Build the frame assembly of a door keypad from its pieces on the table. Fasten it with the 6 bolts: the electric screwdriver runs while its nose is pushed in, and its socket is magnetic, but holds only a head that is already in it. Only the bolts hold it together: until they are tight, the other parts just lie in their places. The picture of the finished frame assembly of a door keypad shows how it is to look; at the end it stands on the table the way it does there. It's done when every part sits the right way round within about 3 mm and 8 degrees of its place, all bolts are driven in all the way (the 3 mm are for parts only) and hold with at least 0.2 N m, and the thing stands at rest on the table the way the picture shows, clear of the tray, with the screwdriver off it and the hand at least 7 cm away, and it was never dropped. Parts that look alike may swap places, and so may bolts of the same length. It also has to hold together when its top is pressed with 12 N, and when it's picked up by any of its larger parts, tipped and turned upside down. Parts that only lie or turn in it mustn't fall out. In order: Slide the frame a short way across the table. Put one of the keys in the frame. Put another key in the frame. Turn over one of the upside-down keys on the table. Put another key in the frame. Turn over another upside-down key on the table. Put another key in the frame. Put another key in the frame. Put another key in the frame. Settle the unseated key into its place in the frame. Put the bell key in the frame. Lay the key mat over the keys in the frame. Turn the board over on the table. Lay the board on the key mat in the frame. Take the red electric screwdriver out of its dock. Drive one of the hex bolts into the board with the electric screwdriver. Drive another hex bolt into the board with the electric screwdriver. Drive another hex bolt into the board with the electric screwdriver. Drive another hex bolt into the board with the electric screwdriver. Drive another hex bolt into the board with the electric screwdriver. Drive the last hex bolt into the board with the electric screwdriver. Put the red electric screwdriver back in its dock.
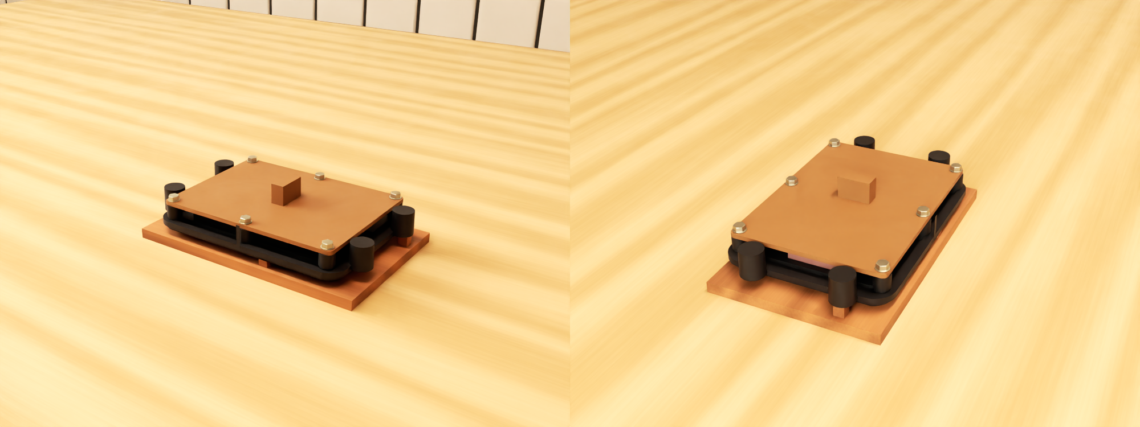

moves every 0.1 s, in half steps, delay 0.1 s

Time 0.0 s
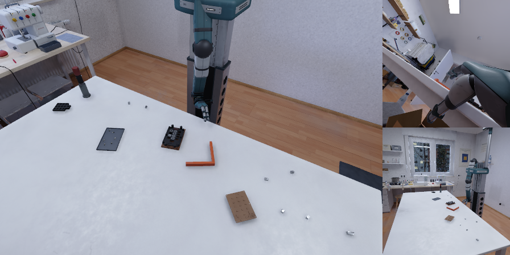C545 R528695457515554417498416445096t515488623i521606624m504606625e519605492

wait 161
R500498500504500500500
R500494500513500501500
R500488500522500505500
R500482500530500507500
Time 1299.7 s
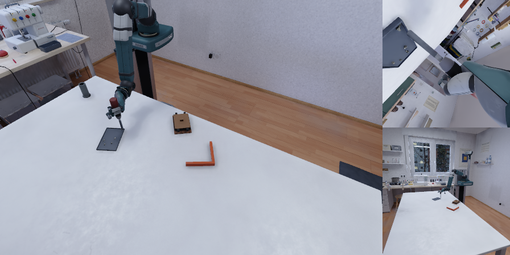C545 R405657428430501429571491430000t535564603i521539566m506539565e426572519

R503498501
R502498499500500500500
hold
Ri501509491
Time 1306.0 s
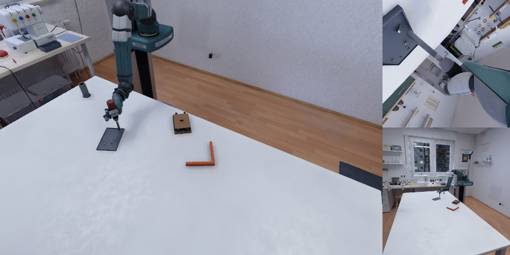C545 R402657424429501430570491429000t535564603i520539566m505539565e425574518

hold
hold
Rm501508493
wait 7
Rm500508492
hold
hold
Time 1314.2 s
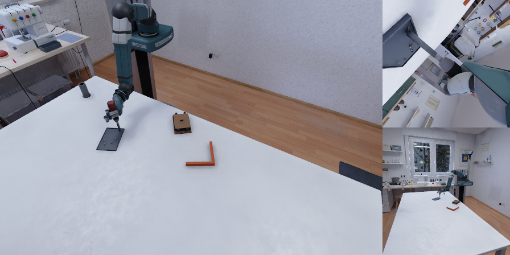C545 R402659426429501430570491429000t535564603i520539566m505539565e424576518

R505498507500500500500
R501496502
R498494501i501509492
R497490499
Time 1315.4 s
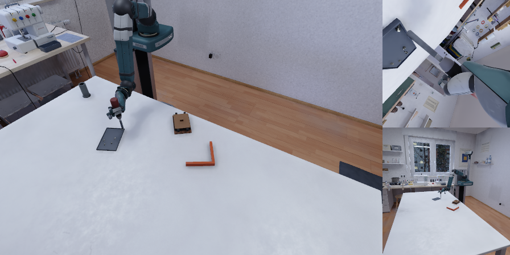C545 R405657428430501429571491430000t535564603i520539566m506539565e426572519

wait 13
Rm500508492
hold
hold
hold
hold
hold
hold
Rm500508493
hold
hold
hold
hold
hold
R499500498501500497500i502508491
R494502494506502494500
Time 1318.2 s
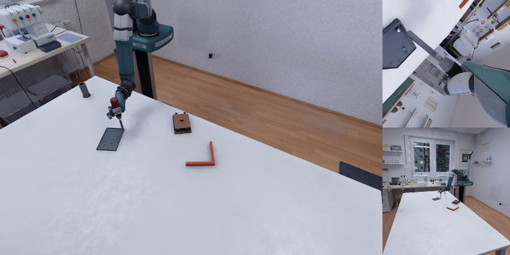C545 R405657428430501429571491430000t535564603i520539566m505539565e426572519

R485506488512502487500
R477510483519504481500
R472516480522506478500
R470516481524506477500
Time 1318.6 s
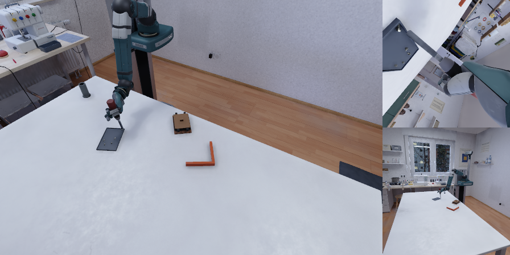C545 R402659425429513431569491428000t535564603i521539566m505539565e425571520

R471516483526508476500i501509491
R471518483525508474500
R471524485523510475500
R473526488523510475500
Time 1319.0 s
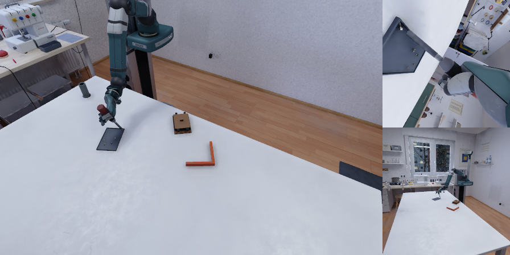C545 R395664421429536439563493423000t535564603i520539566m505539565e422569521

R473526490523512475500i501509492
R476524491524512477500
R477526493524512477500
R477526495522514478500m501508493
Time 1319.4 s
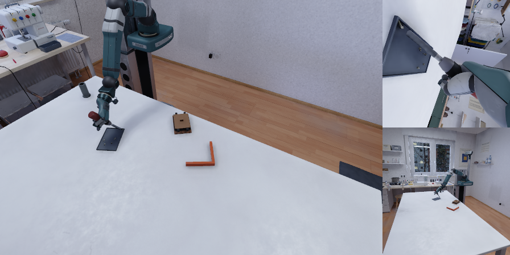C545 R388671419433558453555496417000t535564603i520539566m505539565e419570521

R478528499522514478500
R481528500522514478500
R482524502520514478500
R485522505517514481500
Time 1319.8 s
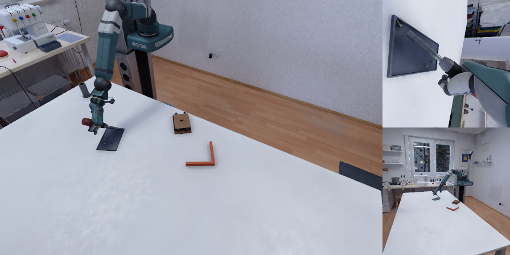C545 R383678419440574471546503411000t535564603i520539566m506539565e416575520

R491518505514510487500
R502518506509506490500
R508514506
R510508503
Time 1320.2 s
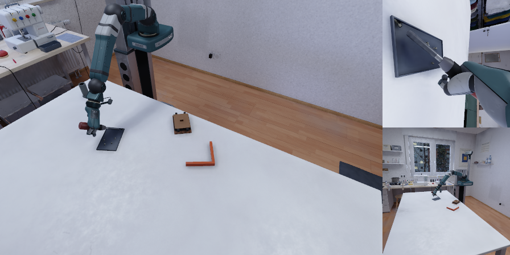C545 R381684421446583484539508408000t535564603i520539566m506539565e414579519

hold
hold
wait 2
Rm500508494
hold
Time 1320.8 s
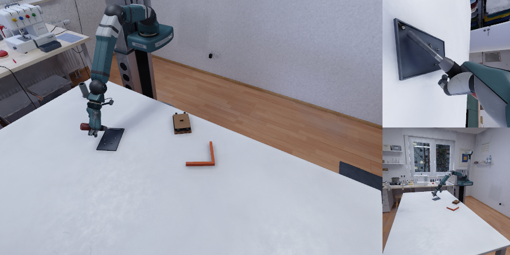C545 R382685421446583484539508408000t535564603i520539566m506539565e414579519

hold
hold
Rm500508493
hold
hold
hold
hold
hold
hold
Ri502509491
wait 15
Ri501509491
hold
hold
hold
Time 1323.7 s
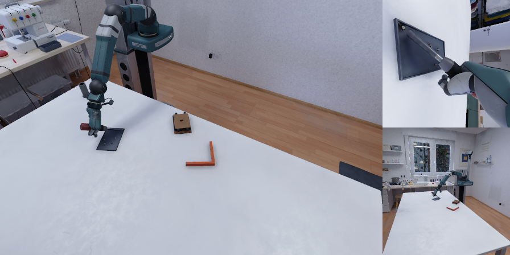C545 R382685421446583484539508408000t535564603i520539566m505539565e414579519

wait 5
R504498499502498499500m501508492
R507498495504496501500
R512498492507492502500
R514498491508490504500m500508493
R512498492507492502500
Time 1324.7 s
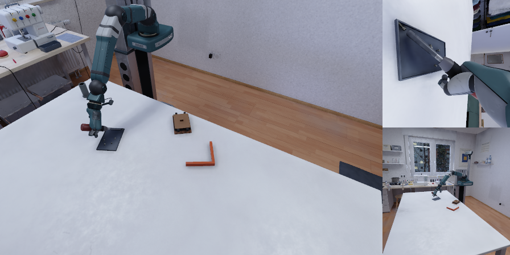C545 R383685421446583485542511410000t535564603i520539566m506539564e415580519

R509500497504496501500
R506502500
R507502502
R507500502
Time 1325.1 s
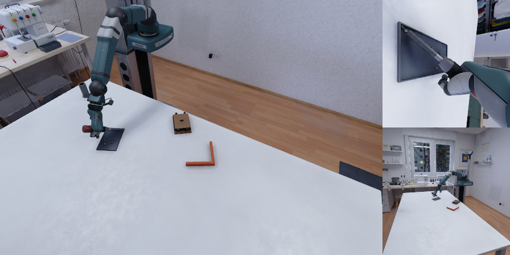C545 R384685420445582486545515412000t535564603i520539566m506539564e416581518

R505500502
R503502503
R503502503i501509492
R503500503
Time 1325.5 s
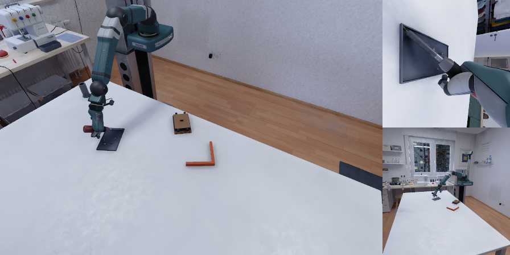C545 R385686420445582486545515412000t535564603i520539566m506539564e416581518

R503500503
R501500504
R499502509495504498500
R496502514492508494500m500509494
R496502518492510494500
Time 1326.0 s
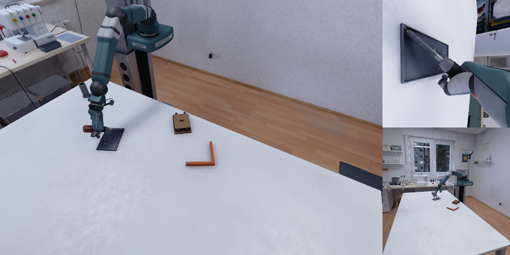C545 R384686421445583485543513411000t535564603i520539566m506539564e415581518

R494502519492510494500
R496500518490510495500
R498500518490508495500
R498500518490508495500
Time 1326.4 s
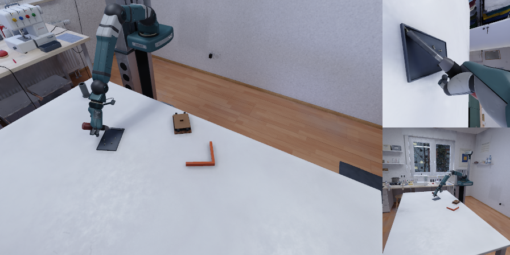C545 R383687424448584484536505407000t535565603i520539566m505539565e414578519

R498502518488508496500
R500502517488508496500
R501500515488508496500
R501500510i502508491
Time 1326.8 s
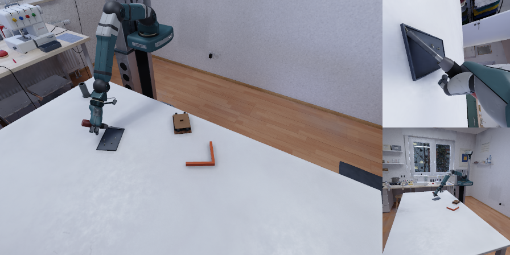C545 R381687427450585481529495404000t535565603i520539566m505539565e413576520

hold
R504498501
R506496500500498500500
R506494500
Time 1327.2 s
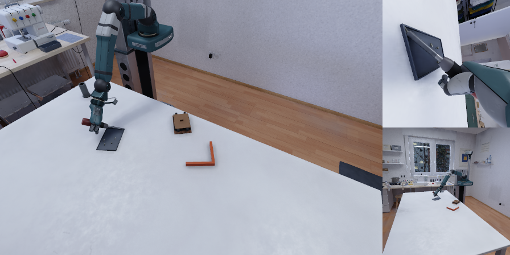C545 R381687428451585479527492404000t535565603i520539566m505539565e413575521

Rm501508493
R506494498
hold
R504494499m500508493
